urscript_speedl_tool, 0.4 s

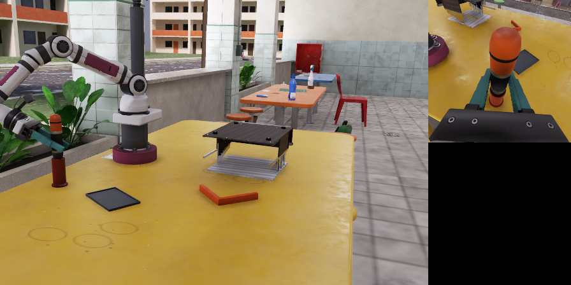R -455 308 1176, 87 49 1, 1 0 -100, 34. Camera 1193, 1 23 97, 100 -3 0

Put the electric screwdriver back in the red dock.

speedl(in_tool([0.000, 0.000, 0.001, 0.00, -0.01, 0.00]), a=5)
rq_move(77)
